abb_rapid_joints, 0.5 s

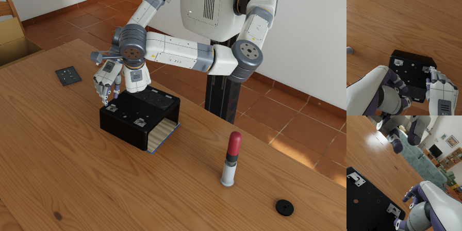R joints 41 15 -43 103 16 -85 32, 600 -39 935, 13 0 -99, 96 26 13, 26, tips 15 18 124, 15 76 126, 7 44 74, -10 41 65, -22 40 58. L joints 80 24 -63 70 96 -104 108, 578 55 1056, -45 -74 -50, -22 -45 86, 4, tips 15 -33 124, 16 -60 126, 6 -44 74, -10 -40 66, -21 -39 59. Torso joints 703. Base. Camera 1075 708 1611, -55 -51 -66, -68 74 0
T_ROB_R: MoveAbsJ [41.4,15.1,-42.6,103.1,15.7,-84.9,31.7], vmax, fine, tool0;
T_ROB_R: g_MoveTo 26.5;
T_ROB_R: Set_thumb [15.0,18.4,124.3];
T_ROB_R: Set_index [15.4,76.2,125.8];
T_ROB_R: Set_middle [6.7,43.6,73.6];
T_ROB_R: Set_ring [-10.3,40.5,65.4];
T_ROB_R: Set_little [-21.8,39.8,58.4];
T_ROB_L: MoveAbsJ [79.6,23.8,-63.0,69.6,96.1,-103.8,108.2], vmax, fine, tool0;
T_ROB_L: g_MoveTo 4.1;
T_ROB_L: Set_thumb [15.2,-32.9,124.3];
T_ROB_L: Set_index [15.9,-60.2,125.8];
T_ROB_L: Set_middle [6.1,-43.9,73.9];
T_ROB_L: Set_ring [-9.9,-40.1,65.6];
T_ROB_L: Set_little [-21.4,-39.4,59.3];
Set_torso [703.2];
Set_base [0.0,0.0,0.0];

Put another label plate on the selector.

T_ROB_R: MoveAbsJ [41.8,15.0,-42.4,103.2,16.0,-85.5,31.6], vmax, fine, tool0;
T_ROB_R: g_MoveTo 28.5;
T_ROB_R: Set_thumb [14.9,18.3,124.3];
T_ROB_R: Set_index [15.4,75.4,125.7];
T_ROB_R: Set_middle [6.6,43.6,73.7];
T_ROB_R: Set_ring [-10.3,40.3,65.2];
T_ROB_R: Set_little [-21.4,38.8,59.8];
T_ROB_L: g_MoveTo 4.4;
T_ROB_L: Set_thumb [15.3,-33.1,124.4];
T_ROB_L: Set_index [15.9,-59.9,125.7];
T_ROB_L: Set_middle [6.0,-43.9,74.1];
T_ROB_L: Set_ring [-9.9,-39.9,65.7];
T_ROB_L: Set_little [-20.8,-39.1,58.8];
